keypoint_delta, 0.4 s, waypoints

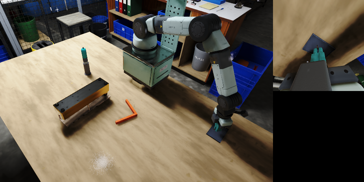R 459 747 530, 16 99 5, -8 -3 100, 5. Camera 790, 3 68 73, 100 -4 0

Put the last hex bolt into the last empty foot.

R351466444496499546498492536
